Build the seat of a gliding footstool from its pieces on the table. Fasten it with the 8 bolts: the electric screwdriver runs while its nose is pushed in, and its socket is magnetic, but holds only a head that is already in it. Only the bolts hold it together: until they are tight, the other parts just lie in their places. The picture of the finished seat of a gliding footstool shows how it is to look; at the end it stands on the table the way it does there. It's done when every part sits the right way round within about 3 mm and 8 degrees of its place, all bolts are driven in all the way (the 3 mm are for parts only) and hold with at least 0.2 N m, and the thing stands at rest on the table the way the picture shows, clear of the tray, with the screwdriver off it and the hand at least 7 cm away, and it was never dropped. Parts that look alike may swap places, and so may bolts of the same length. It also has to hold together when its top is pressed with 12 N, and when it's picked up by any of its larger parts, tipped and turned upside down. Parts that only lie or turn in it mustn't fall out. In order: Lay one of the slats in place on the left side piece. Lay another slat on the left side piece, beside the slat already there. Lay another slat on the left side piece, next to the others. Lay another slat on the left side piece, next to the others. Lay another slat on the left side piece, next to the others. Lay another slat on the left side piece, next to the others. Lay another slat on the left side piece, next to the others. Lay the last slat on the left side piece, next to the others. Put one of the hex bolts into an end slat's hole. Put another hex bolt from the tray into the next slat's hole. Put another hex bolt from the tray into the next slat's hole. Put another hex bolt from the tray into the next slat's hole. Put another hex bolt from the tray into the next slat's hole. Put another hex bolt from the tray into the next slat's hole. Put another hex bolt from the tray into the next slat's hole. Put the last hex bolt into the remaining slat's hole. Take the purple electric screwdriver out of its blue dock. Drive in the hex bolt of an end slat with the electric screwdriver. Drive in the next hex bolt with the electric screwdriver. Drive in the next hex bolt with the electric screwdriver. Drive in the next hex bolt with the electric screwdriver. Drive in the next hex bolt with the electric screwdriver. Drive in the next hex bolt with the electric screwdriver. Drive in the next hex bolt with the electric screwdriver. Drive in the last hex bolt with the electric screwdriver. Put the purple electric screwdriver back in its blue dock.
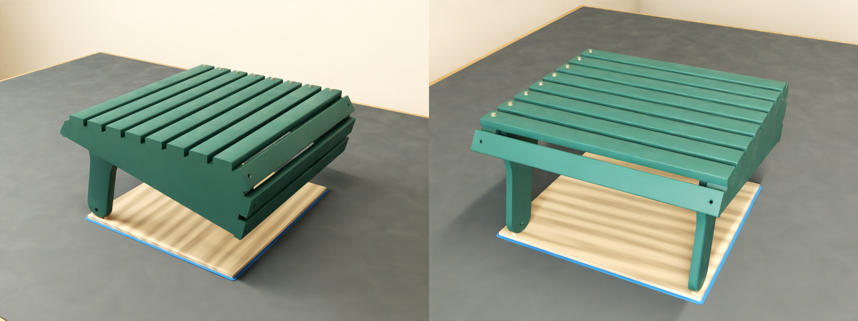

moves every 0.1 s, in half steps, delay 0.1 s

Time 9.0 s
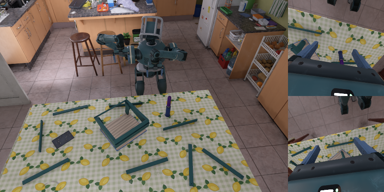C544 R452728605501600497599499510110e403701654 L523744571501600501599499510110e582718606

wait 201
R500498500 L500498500
R500486500e500486500 L500486500e500486500
R500470500e500470500 L500470500e500470500
R500456500e500456500 L500456500e500456500
R500450500e498448500 L500450500e500448500
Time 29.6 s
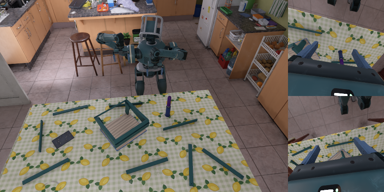C544 R451724605501600497599499510110e403698654 L523741571501600501599499510110e582715606

R500446500e498442500 L500446500e502442499
R500446500e496442499 L500446500e503444497
R500452500e494446499 L500452500e503452495
R500466500e492458498 L500466500e504462493
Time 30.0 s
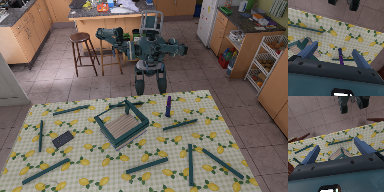C544 R451713605501600497599499510110e403687654 L523729571501600500599499510110e582703606

R500482500 L500482500
R500496500
hold
hold
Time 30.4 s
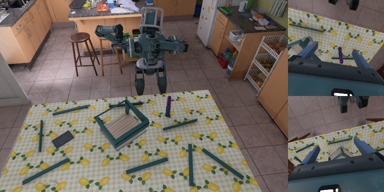C544 R451708605501600498599499510110e403682654 L523724571501600501599499510110e582698606

hold
hold
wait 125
Re496508491
Re492516482
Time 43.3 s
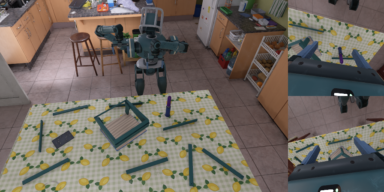C544 R452708605501600497599499510110e403682654 L523724571501600501599499510110e582698606

R498500500500500500460e490518479
R486506499500508498460 L508500500498498500500
R469514499499522494460e479522518 L521498497497496497500e518482510
R446526496499538487460e471534538 L540494495497492495500e530466521
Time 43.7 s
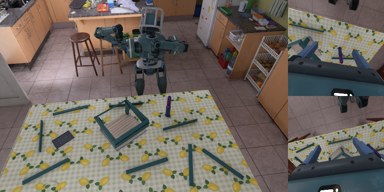C544 R450708605501600497600499508098e401686651 L524724571501600500599499511110e582698606

R426534493500550482460e463548547 L554488496496490493500e541460528
R416542491505558479466e459568536 L567486493492488492500e546460531
R418546489507560477500 L576488489492486492500e549460538
R434546491511554480500 L568490489494488492500
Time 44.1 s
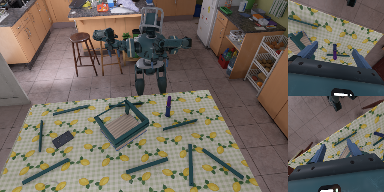C544 R436715603513599496595486473062e393696659 L535722570506600496598494518110e591690612

R450542493512544482500 L549492493495492495500e526480522
R461540493512540484500e481572494 L539496492495494495500e517478522
R469546493516538485500e488558499 L532494493495494497500
R479552491522538485500e493538504 L525494498497496497500
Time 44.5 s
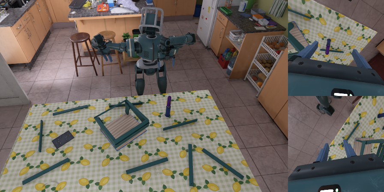C544 R424725601527596497576477440046e386716659 L547721568511599492596491525110e597685618

R489558487526538484500 L521496497499496498500
R506570483532538487500 L513496497
R527580480536536494500
R537570480533526499500
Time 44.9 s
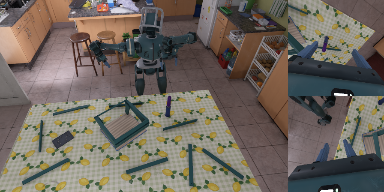C544 R422737597539592506553483417046e386720660 L551719568513599491595490528110e600684619

R535552483525516506500e507580432
R534542485521510509500e512560441
R536544486519508515500e514530450 Le499498504
R542556485521508525500e516512448
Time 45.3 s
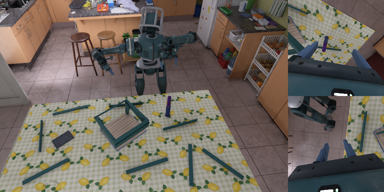C544 R430750593538590520539503408046e387734647 L551719568513599491595490528110e600683619

R547564482521510534500e521510437 L500500500e498502501
R548572468513508534500
R548574452501508531500e533518430
R556570443494508525500e533504436
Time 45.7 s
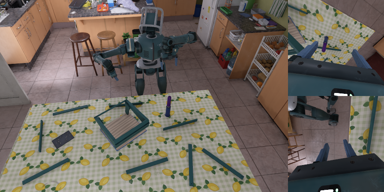C544 R440764588519593530530523408046e392738633 L552720568513599491595490528110e600684619

R561564440487508520500
R567560440485506513500
R573556443485506511500
R576554448483508510500
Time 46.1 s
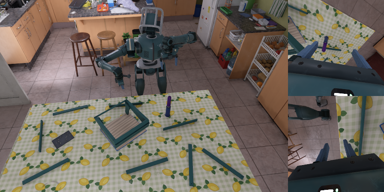C544 R454779575506597523522521405046e400741619 L552719568513599491595490528110e600684620

R577554452484508509500
R579552452484506507500
R581552453483506504500
R580550455483506502500
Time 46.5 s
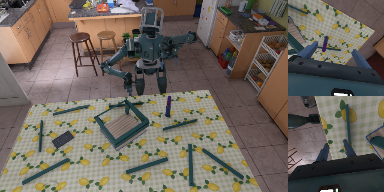C544 R471790564499599512515512402046e413747607 L552719568513599491595490528110e600684619

R574546462485506501500
R556538472488504499500
R535526483490502500500
R516514493
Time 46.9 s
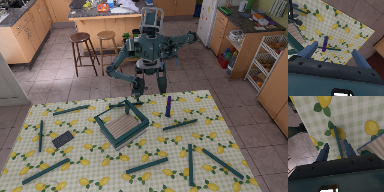C544 R486800556498600501511501401046e424751600 L552719567513599491595490528110e600684619

hold
hold
hold
hold
hold
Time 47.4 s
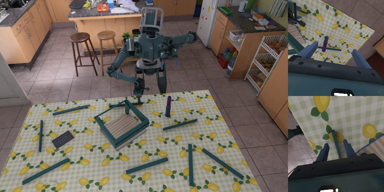C544 R488801555498600499511499401046e426752600 L552719568513599491595490528110e600684619

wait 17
R500500492
R503500476
R506502456
R509502436
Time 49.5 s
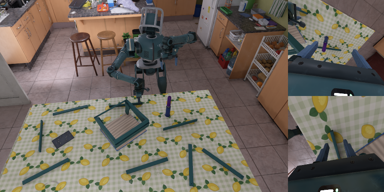C544 R489801552498600499511499401046e427752599 L551719568513599491595490528110e600684619

R509502424
R508500422
R506498431
R503498449
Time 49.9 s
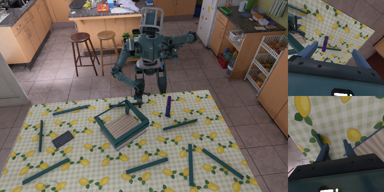C544 R490802537498600499511500401046e438750593 L552719568513599491595490528110e600684619

R503500468
hold
hold
hold
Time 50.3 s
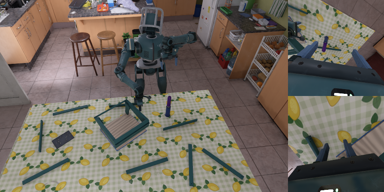C544 R491802530498600499511499401046e445748591 L552719568513599491595490528110e600684619

hold
hold
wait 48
R495500503500500502488
R480504514500500508500
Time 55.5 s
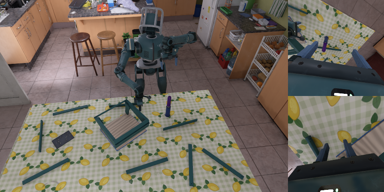C544 R491802530497600499511499401046e445748591 L552719568513599491595490528110e600684619

R463510528498500516500
R445514545497500524500
R428514555497498532500
R419518559498498534500
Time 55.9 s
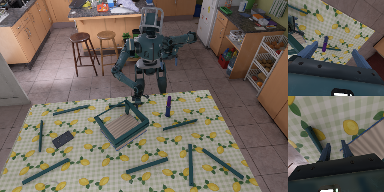C544 R481804537483598497511498401034e438749593 L552719568513599491595490528110e600684619

R419518557498500534500
R431516552497500530500
R449514542499500524500
R471516528499500514500
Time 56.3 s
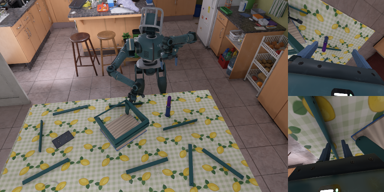C544 R465808549460592494512499401034e426749598 L552719568513599491595490528110e600684619

R486520515
R494524507
R500522502502500500500
R502512499
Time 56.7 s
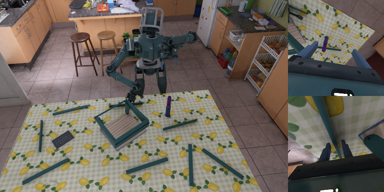C544 R462813552457590494512499401034e424751600 L551719568513599491595490528110e600684619

hold
hold
R500500500500500500466
hold
hold
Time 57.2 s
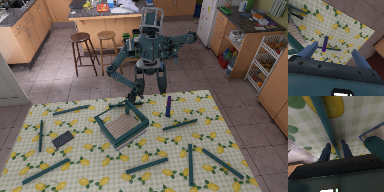C544 R463814552456590494512499401033e424752600 L552719568513599491595490528110e600684619

hold
hold
hold
hold
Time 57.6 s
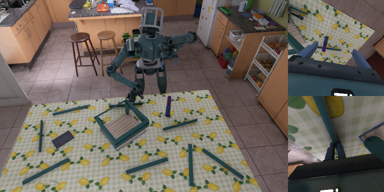C544 R463814552456590494512499401010e424752600 L552719568513599491595490528110e600684619

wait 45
R500494500 L498500500500498502460
R500480500 L490500498501490513460
R504464501498502500500 L481500496504480526460
R514452501491510494500 L473500492509470539460
R524444503482518490500 L467500490514462548460
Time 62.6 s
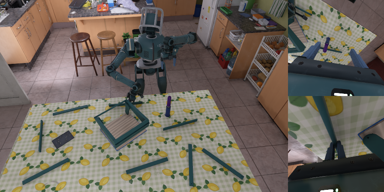C544 R463810552457590494512499401010e424750600 L549719567504600493593499535090e601685619

R537436507475530482500 L463498490519458550463
R548428507469538476500e489478502 L464496488524456549500
R550424507467542472500e490466500 L464496488526454547500
R552422508470544470500 L466494486528454546500
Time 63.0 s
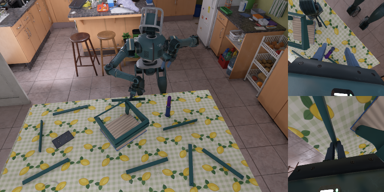C544 R471795553466593485489480402010e421746601 L541719565469595502574523564054e605691616

R554422508472544469500 L468494487531456544500
R552422508475544467500e499468496 L470494487533456543500
R549420509477544466500e497458497 L470494489538456540500
R547418511478544462500 L472492489540458538500
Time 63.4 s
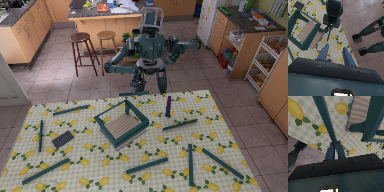C544 R481778554482595473452468418010e421740600 L534718562438578507538523589044e611698615

R549420509480544461500 L472492487540458538500
R550424507482542461500 L475492486543458537500
R549424509485542460500 L477490484545460537500
R549424511488542456500 L475490482545462537500
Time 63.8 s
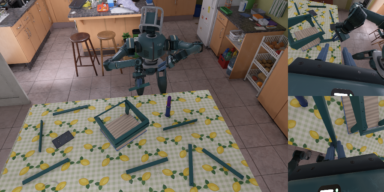C544 R491759556499592462421476444010e422735599 L527715559417555504504498600044e617704615

R549422511490540455500 L476490480547464536500e513524505
R549424511492538455500e519482488 L475492482546468533500
R545428508493536457500 L470496487535476525500
R540434505494530462500 L467504492521484515500
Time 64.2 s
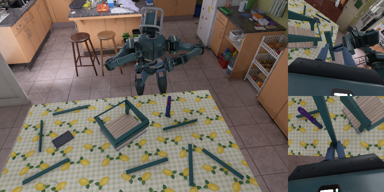C544 R501743559516586452404503473010e426732596 L522713555405531495482461591044e620710615

R530454505497522470500 L462510495508494508500
R518472502499514479500 L466510496
R508486500 L480506499500500500500
hold
